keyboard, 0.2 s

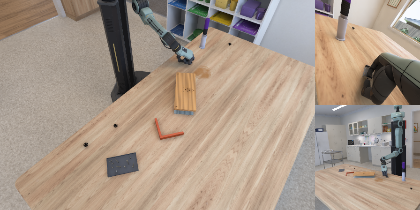R 205 943 1165, 4 99 15, 99 -2 -11, 5, tips 22 39 129, 24 73 130, 8 52 89, -13 48 80. Base. Camera 945, 0 78 63, 100 0 0

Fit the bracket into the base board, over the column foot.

-
